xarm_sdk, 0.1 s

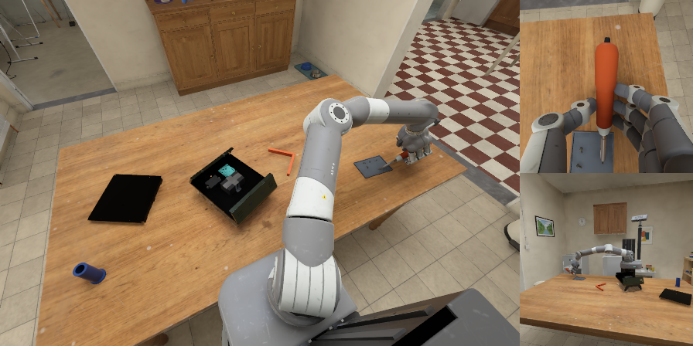R 324 -756 82, -3 -48 -88, -99 11 -3, 23, tips 0 -26 175, 30 20 177, 0 20 178, -30 20 178. Base. Camera 8 124 774, 56 -26 -79, -42 -91 0
arm.set_servo_cartesian([324.1, -755.8, 81.6, -178.0, -28.4, -97.5])
arm.set_gripper_position(128)
arm.move_thumb(0.0, -26.3, 175.3)
arm.move_index(30.3, 20.2, 177.4)
arm.move_middle(0.0, 19.9, 177.7)
arm.move_ring(-30.3, 20.4, 177.7)
base.move(0.0, 0.0, 0.0)

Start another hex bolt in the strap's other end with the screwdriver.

arm.set_servo_cartesian([324.5, -747.5, 82.6, -178.1, -28.5, -97.5])
arm.set_gripper_position(47)
arm.move_thumb(0.0, -4.2, 167.2)
arm.move_index(30.3, 10.0, 174.3)
arm.move_middle(0.0, 6.8, 172.9)
arm.move_ring(-30.3, 7.6, 172.8)
base.move(0.1, 0.0, 0.0)
